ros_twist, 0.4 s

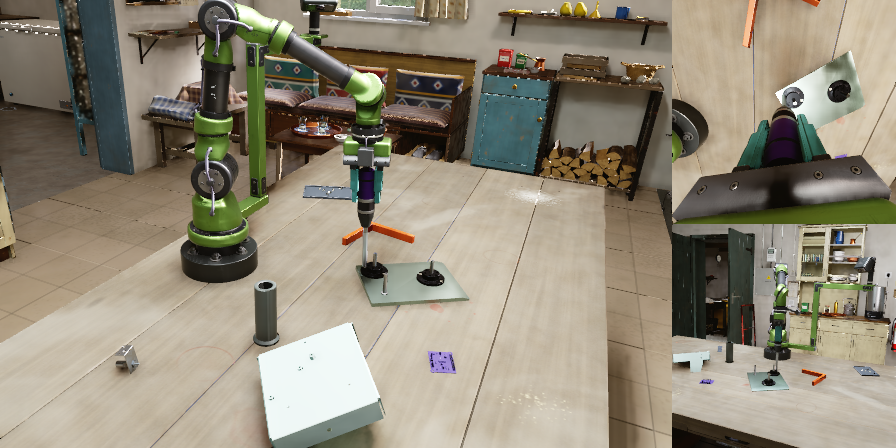R 299 121 945, 4 0 -100, 96 27 4, 37. Camera 668 -895 1361, -36 84 -41, 91 41 4

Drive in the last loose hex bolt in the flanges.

twist: {linear: {x: 0.008, y: 0.001, z: 0.000}, angular: {x: 0.00, y: 0.04, z: 0.00}}
gripper: {position: 0.027}
